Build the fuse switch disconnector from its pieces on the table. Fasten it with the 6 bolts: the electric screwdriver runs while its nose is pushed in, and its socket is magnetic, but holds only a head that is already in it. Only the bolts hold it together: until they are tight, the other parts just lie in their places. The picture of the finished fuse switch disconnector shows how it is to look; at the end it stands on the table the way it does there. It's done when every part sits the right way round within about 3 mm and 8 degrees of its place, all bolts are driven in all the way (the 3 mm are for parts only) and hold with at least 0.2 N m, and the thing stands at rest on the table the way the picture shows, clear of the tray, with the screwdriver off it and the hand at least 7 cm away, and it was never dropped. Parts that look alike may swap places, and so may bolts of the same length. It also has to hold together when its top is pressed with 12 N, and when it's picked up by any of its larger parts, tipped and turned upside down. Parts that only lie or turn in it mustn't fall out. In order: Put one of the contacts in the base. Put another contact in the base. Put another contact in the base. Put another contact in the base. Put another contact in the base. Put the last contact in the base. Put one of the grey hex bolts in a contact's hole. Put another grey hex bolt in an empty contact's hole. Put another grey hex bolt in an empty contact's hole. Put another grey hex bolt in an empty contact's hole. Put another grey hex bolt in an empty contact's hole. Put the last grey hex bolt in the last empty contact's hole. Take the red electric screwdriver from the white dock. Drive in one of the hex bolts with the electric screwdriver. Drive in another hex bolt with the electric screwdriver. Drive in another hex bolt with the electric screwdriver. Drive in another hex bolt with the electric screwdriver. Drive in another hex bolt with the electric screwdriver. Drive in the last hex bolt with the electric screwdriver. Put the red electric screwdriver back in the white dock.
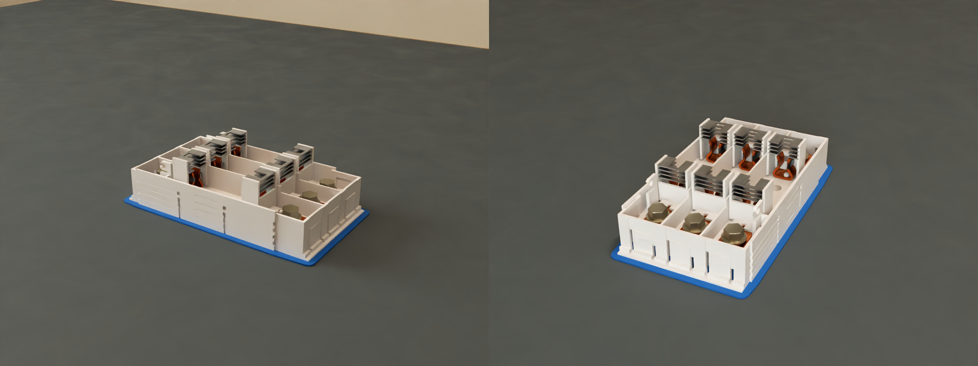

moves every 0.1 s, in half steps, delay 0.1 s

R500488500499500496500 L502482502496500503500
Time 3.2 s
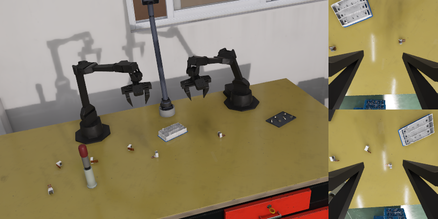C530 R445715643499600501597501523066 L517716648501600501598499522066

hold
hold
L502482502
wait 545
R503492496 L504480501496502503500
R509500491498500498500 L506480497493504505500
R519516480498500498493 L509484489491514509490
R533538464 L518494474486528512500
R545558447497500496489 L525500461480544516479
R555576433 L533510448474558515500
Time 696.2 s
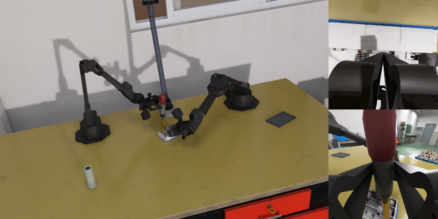C530 R476733667583504444445486418031 L479770666447547570420499440000

R496512487
R496512485
R496510487
hold
R496508487499504504500
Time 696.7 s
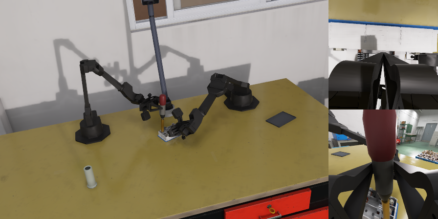C530 R476734666583505444445486418031 L479770666447547570420499440000

R496504487
hold
hold
hold
hold
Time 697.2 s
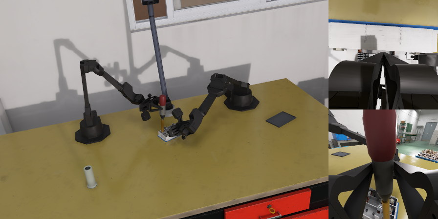C530 R476734666583505444445487418031 L479770666447547570420499440000

hold
hold
hold
R497502492497502504500
R497500494500502502500
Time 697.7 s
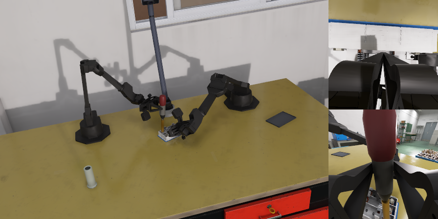C530 R476734666583505444445487418031 L479770666447547570420499440000

R499488496498502498500
R500474498499500494500
R502466502497500492500
R501464504497500490500
R497468504
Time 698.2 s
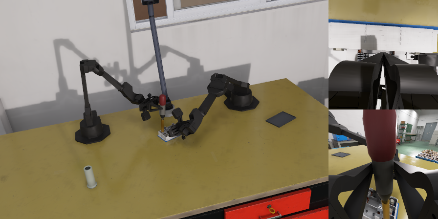C530 R476734666583505444445487418031 L479770666447547570420499440000

R494468503498498488500
R492470501500498488500
R488470496502500486500
R487468492502500484500
R485468490504500482500
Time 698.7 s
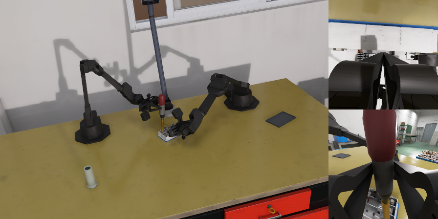C530 R475733667583503444445488417031 L479770666447547570420499440000

R485468490504500482500
R487468492504500482500
R489466492502500484500
R491466495502500484500
R493466495
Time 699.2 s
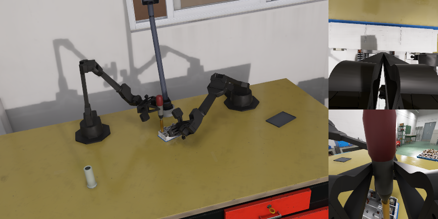C530 R473733665583500444444495417031 L479770666447547570420499440000

hold
hold
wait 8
R498474498
R500482498499500494500
R500490498499500496500
